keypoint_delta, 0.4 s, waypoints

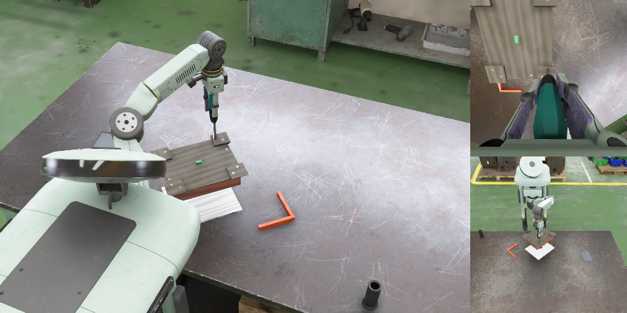R -88 1119 1411, -2 100 0, -35 -1 94, 27. Base. Camera 1448, -1 69 73, 100 1 0

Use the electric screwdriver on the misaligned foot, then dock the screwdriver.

R500499500491500525509500475
